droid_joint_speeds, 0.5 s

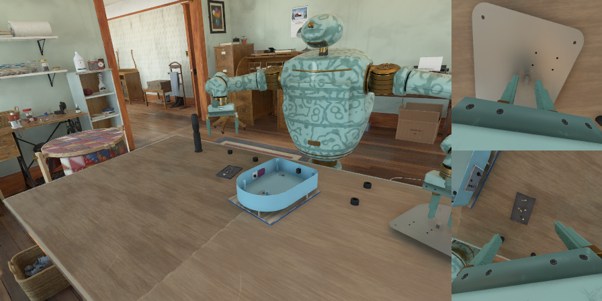R joints 86 66 -67 119 126 -117 -128, 457 -297 187, 8 7 -99, 62 -79 0, 110. L joints 85 79 -92 95 108 -79 21, 465 489 49, 9 -3 -100, -31 -95 0, 34. Torso joints 253. Base. Camera 1293 436 535, -70 -61 -37, -63 77 -8

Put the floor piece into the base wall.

[0.00, 0.00, 0.00, 0.00, 0.00, 0.00, 0.00, 0.00, -0.06, -0.05, -0.02, -0.05, -0.05, 0.08, -0.04, 0.69, 0.000, 0.000, 0.000, 0.000]
